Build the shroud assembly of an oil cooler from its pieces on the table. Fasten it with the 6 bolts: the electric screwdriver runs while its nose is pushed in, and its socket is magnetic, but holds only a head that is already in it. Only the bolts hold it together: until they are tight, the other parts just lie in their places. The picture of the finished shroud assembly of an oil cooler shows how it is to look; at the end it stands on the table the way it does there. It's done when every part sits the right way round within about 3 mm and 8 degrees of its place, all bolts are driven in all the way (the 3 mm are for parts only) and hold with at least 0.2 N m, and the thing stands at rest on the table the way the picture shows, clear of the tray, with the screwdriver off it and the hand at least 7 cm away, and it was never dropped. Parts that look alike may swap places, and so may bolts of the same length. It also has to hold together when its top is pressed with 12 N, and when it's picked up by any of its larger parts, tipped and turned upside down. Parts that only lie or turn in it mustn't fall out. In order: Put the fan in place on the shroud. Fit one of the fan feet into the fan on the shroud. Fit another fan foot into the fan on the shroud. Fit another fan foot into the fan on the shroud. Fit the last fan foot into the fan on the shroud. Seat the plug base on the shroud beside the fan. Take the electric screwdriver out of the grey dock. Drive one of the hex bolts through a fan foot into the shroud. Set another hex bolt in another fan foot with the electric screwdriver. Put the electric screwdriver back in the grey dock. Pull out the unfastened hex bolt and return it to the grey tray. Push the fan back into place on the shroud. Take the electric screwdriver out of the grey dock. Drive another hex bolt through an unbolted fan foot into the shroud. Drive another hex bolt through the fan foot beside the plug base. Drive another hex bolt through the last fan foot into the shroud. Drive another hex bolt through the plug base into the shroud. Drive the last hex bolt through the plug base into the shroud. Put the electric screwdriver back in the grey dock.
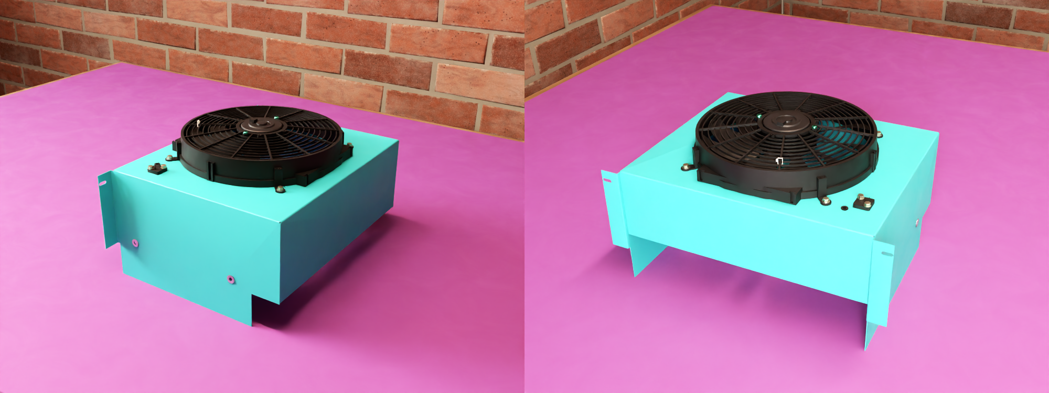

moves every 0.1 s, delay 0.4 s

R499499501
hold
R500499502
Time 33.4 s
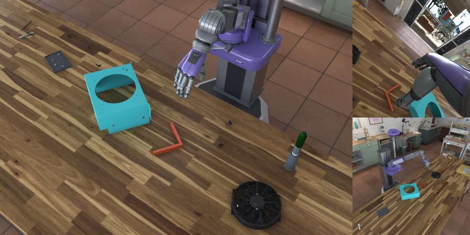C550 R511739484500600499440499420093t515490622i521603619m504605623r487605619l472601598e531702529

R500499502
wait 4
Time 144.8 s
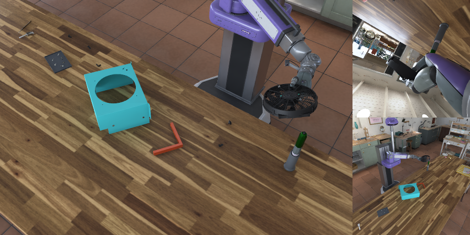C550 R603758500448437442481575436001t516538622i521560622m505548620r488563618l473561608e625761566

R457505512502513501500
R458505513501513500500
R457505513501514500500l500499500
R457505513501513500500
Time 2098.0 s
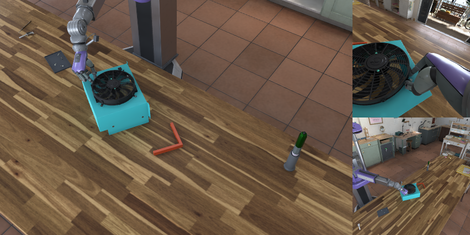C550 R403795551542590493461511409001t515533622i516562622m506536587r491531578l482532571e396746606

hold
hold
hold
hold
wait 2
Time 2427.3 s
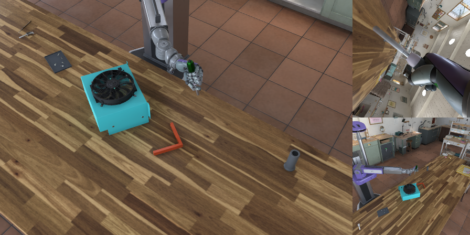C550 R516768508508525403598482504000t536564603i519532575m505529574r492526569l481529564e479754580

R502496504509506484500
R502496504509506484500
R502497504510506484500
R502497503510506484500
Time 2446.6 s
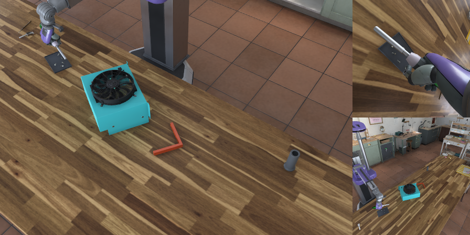C550 R340813640529576558430558459000t536564603i519532575m505529574r492526569l481529564e360754643

R487513508505492502500
R495506503l502500493
R499501501500498501500
hold
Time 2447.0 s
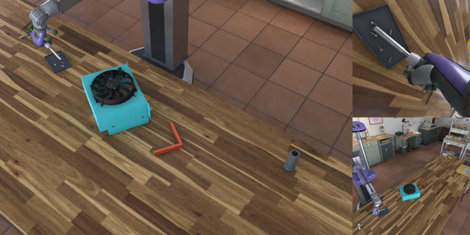C550 R326821648516569570436562454000t536564603i519532575m505529574r492526569l481529564e351763645

hold
hold
hold
hold
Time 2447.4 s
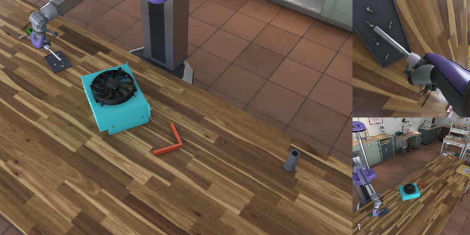C550 R325823649513568572437562453000t536564603i519532575m505529574r492526569l481529564e351765645

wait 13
Rl503499494
hold
hold
Rl502500493
hold
Rl502501493
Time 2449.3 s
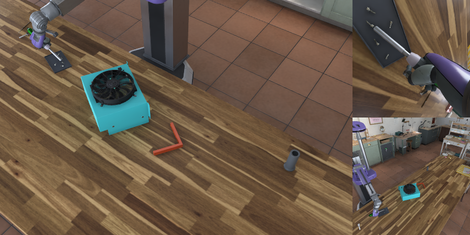C550 R325823649513568572437562453000t536564603i519532575m505529574r492526569l481528564e351765645

hold
hold
Rl502501494
hold
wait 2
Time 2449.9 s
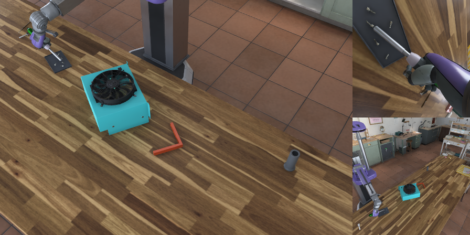C550 R325823649513568572437562453000t536564603i519532575m505529574r492526569l481528564e351765645

hold
hold
hold
Rl502501493
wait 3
Rl502501494
hold
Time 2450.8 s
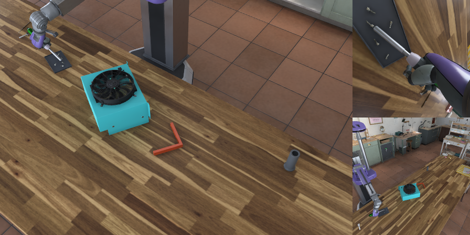C550 R325823649513568572437562453000t536564603i519532575m505529574r492526569l481528564e351765645

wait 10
Rl502501493
hold
R499502499500499500500
R499506498499497500500
R500507499
R502504500
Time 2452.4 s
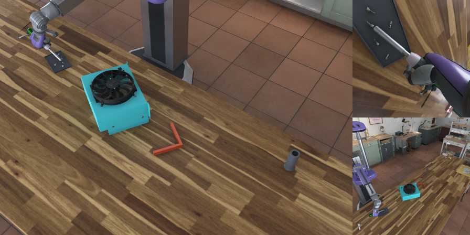C550 R325823649513568572437562453000t536564603i519532575m505529574r492526569l481529564e351765645

R503501499500499500500
R503499498
R502499496499498500500
R502499495499496500500
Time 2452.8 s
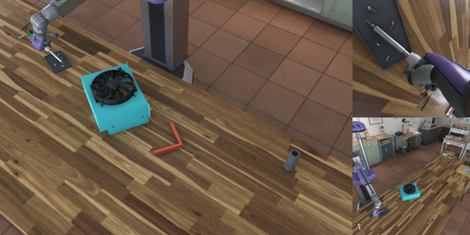C550 R324826649511568572438562451000t536564603i519532575m505529574r492526569l481529564e351767644

R505498495
R508498495
R510498496
R510499496
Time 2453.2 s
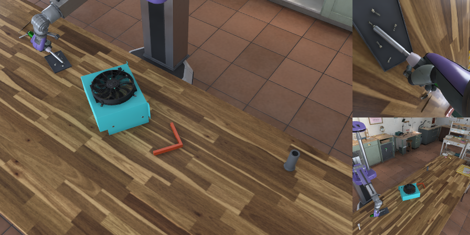C550 R325826647509568573440562449000t536564603i519532575m505529574r492526569l481529564e353768643

R509499496
R509499495
R509498496
R508498497499501500500
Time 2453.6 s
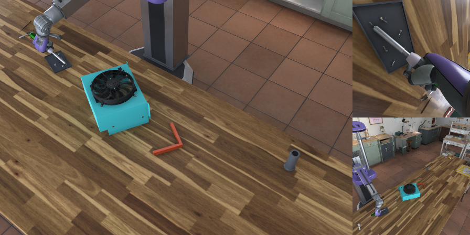C550 R329826645508568573441562449000t536564603i519532575m505529574r492526569l481529564e356767641

R505498498
R503499498500500500500
R498499495500495500500
R493498491500490500500
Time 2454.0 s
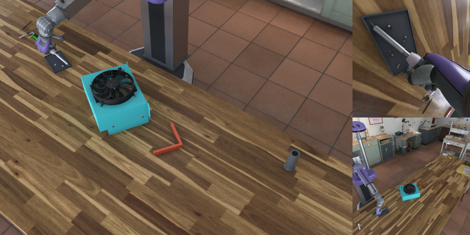C550 R332826643508568573440562449000t536564603i519532575m505529574r492526569l481529564e359767640

R492498490499489500500
R494498492499491500500
R495498496499494500500
R495498500l502500494
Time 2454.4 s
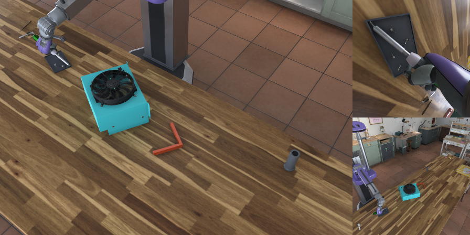C550 R331826640503568573444562445000t536564603i519532575m505529574r492526569l481529564e359767638

R496498502
hold
hold
hold
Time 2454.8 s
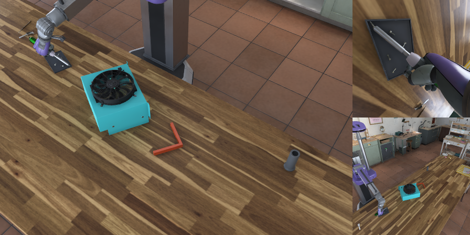C550 R329826638497568573450562440000t536564603i519532575m505529574r492526569l481529564e358767637

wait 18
Rl502500493
hold
hold
hold
hold
hold
hold
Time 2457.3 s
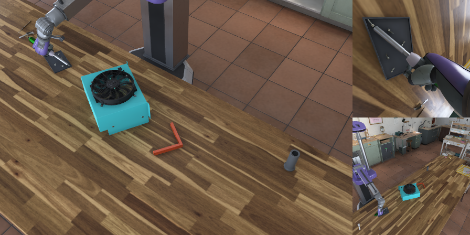C550 R328826638497568573449562440000t536564603i519532575m505529574r492526569l481528564e358767637

hold
hold
Rl502501494
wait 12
Rl502500493
hold
hold
hold
hold
hold
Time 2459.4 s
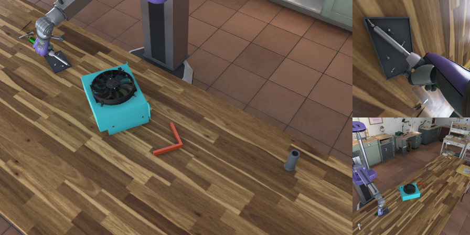C550 R328826638497568573449562440000t536564603i519532575m505529574r492526569l481528564e358767637

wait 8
R501498502499501500500
R504499506497504501500l502501494
R506499510495506502500
R507500511495507502500
R506499509495506502500
R504499505
hold
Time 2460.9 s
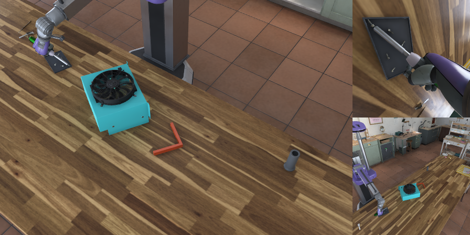C550 R329826639499570572447560441000t536564603i519532575m505529574r492526569l481529564e359767640

R500499501
hold
hold
hold
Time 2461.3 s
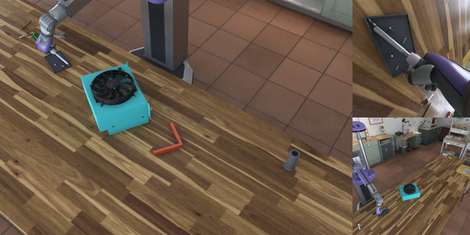C550 R332826642502573568442556441000t536564603i519532575m505529574r492526569l481529564e361767644

hold
Rl502500493
hold
hold
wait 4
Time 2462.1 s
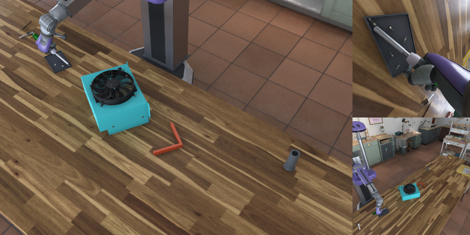C550 R331826642502573568442556441000t536564603i519532575m505529574r492526569l481528564e361767644

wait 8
R501498500
R503499499499501500500
R504499498
R504499499
hold
hold
R501499500l502501494
R501500500
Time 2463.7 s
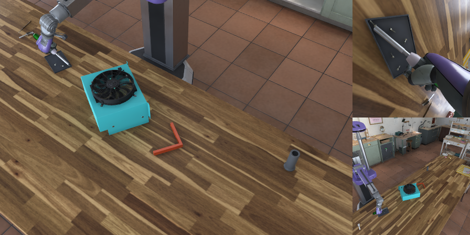C550 R332826642502573568441556442000t536564603i519532575m505529574r492526569l481528564e362767643

hold
R500500501
R500500501
R500500501
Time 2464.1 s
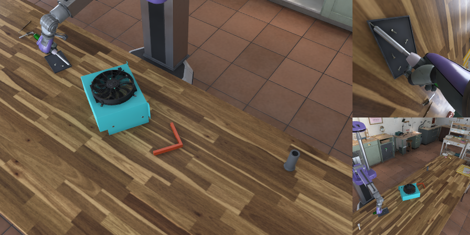C550 R333827641502573568441556442000t536564603i519532575m505529574r492526569l481529564e362767643

R501499501502501499500
R503497502507504497500
R504496503510507495500
R504495503511508494500
